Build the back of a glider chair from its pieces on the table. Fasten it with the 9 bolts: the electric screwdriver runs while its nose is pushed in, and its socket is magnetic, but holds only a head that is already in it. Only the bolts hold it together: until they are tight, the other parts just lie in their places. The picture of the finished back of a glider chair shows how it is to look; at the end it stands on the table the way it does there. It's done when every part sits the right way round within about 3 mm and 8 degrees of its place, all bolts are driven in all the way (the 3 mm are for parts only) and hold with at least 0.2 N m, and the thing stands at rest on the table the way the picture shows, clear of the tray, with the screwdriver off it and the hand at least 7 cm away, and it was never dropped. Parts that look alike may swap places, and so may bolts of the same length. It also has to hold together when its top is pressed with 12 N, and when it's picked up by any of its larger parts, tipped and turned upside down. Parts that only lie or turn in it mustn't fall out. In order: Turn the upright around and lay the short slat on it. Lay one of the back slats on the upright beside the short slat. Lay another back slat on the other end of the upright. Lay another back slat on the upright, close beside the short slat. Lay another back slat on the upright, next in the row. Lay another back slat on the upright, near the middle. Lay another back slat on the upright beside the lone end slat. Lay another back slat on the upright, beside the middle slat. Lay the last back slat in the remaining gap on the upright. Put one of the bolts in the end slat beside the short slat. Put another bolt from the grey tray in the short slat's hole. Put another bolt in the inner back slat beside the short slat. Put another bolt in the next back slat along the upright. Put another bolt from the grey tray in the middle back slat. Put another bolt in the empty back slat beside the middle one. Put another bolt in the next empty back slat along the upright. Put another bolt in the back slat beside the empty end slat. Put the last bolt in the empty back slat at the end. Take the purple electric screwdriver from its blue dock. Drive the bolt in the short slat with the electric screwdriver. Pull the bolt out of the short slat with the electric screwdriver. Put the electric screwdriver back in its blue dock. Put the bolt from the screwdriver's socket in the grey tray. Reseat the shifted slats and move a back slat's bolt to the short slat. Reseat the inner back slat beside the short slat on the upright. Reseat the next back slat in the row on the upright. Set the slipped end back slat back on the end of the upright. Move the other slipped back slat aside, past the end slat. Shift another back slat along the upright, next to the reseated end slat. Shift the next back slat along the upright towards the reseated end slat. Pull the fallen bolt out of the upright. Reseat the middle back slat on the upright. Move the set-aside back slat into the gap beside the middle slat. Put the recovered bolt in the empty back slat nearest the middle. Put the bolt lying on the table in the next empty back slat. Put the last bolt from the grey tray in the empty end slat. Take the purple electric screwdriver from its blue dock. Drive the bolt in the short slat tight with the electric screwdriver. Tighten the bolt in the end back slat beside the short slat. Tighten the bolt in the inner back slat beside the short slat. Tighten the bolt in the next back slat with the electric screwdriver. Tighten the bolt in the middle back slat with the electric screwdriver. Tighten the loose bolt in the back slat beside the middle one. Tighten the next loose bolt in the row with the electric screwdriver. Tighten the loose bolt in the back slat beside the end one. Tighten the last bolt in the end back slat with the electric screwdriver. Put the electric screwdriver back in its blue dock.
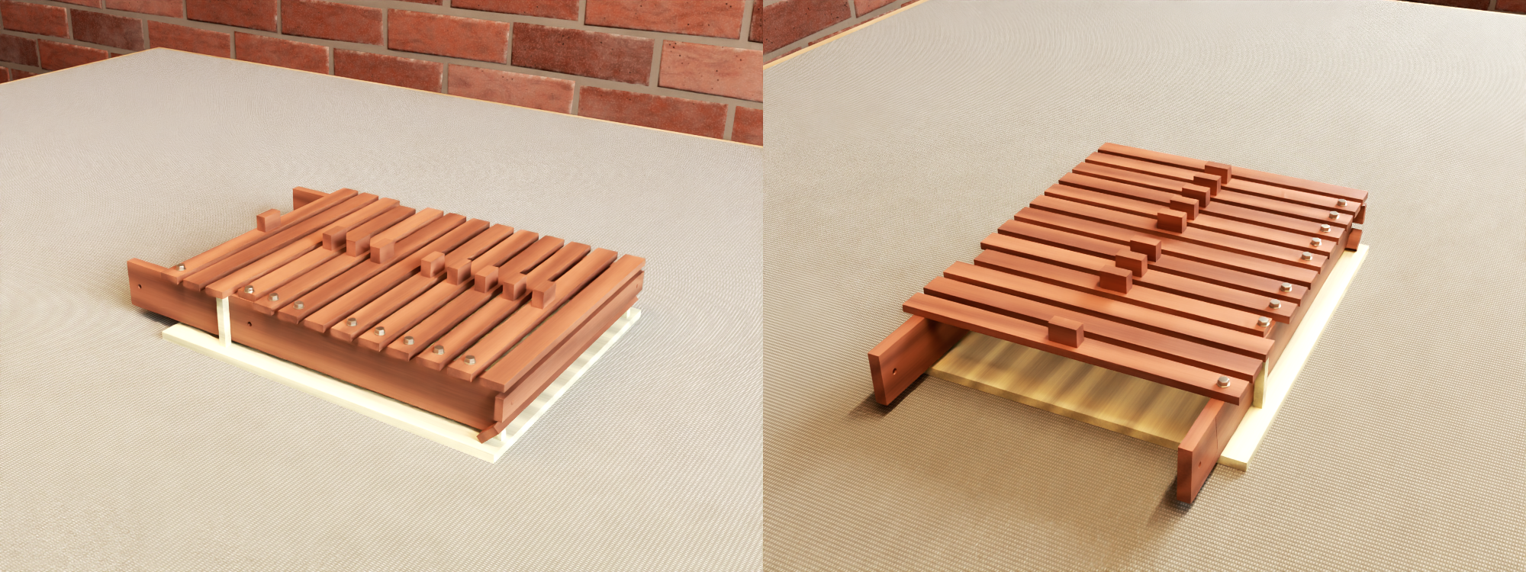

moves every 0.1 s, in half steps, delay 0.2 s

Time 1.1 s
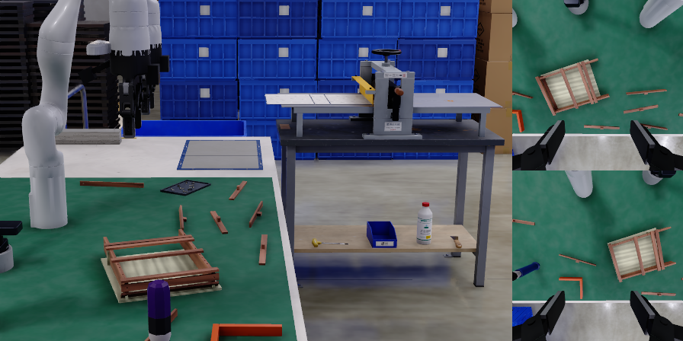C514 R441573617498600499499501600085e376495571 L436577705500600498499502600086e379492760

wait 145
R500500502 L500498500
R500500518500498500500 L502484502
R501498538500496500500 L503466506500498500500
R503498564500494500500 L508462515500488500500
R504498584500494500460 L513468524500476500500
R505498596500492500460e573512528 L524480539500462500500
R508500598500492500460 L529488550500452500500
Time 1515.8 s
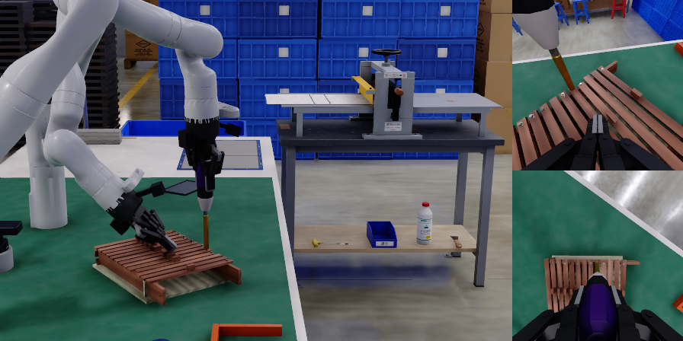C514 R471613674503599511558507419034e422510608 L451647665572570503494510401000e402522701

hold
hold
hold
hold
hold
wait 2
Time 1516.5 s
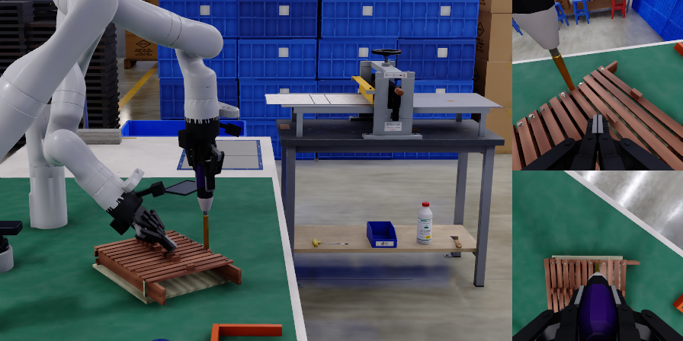C514 R471613674503599511558507419034e422510608 L451647665572570503494510401000e402522701

hold
hold
hold
hold
hold
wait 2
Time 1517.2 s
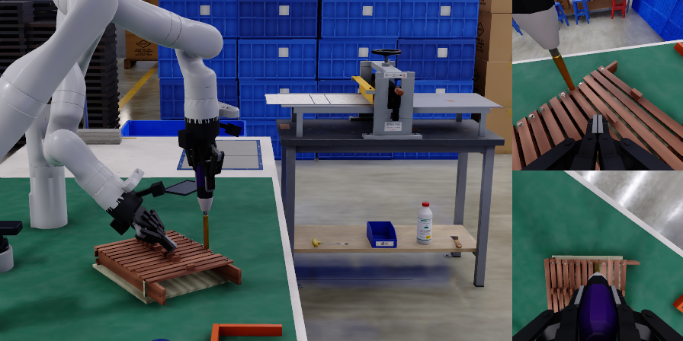C514 R471613674504599511558507419034e422510608 L451647665572570503494510401000e402522701

hold
hold
hold
hold
hold
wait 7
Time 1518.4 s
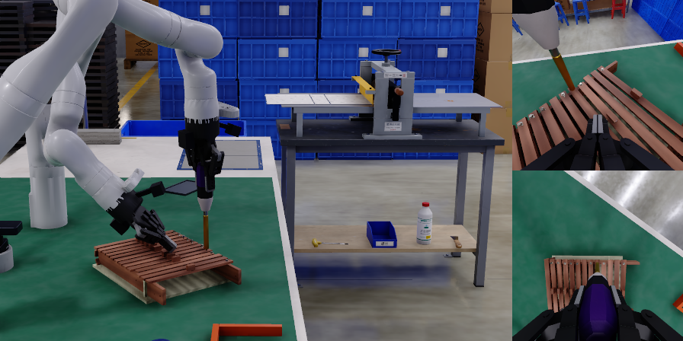C514 R471613674504599511558507419034e422510608 L451647665572570503494510401000e402522701

hold
hold
hold
hold
hold
hold
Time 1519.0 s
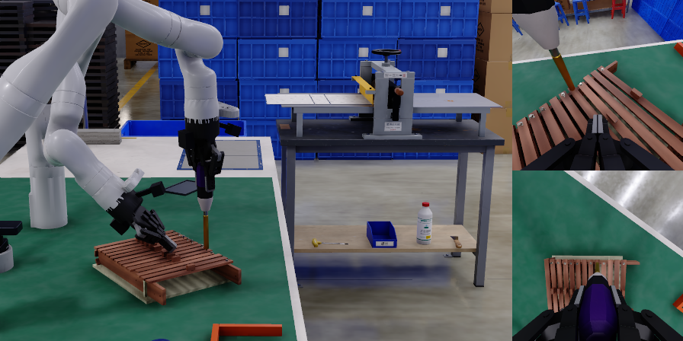C514 R471613674504599511558507419034e422510608 L451647665572570503494510401000e402522701

hold
hold
hold
hold
hold
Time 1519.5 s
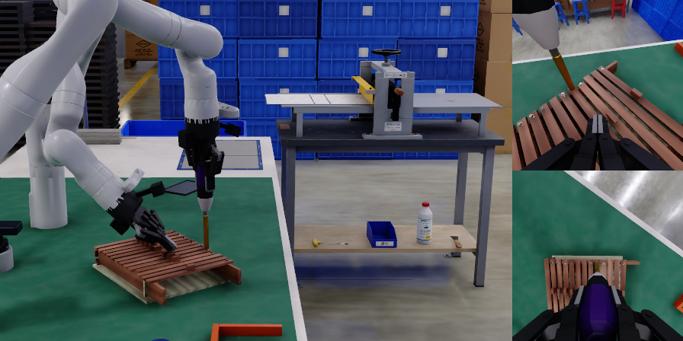C514 R471613674504599511558507419034e422510608 L451647665572570503494510401000e402522701

hold
hold
hold
hold
hold
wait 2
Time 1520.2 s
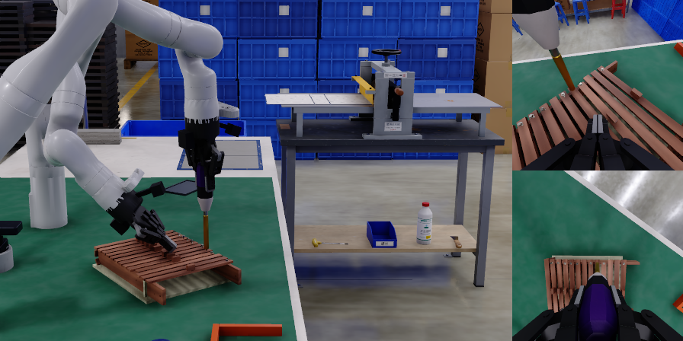C514 R471613674504599511558507419034e422510608 L451647665572570503494510401000e402522701

hold
hold
hold
hold
hold
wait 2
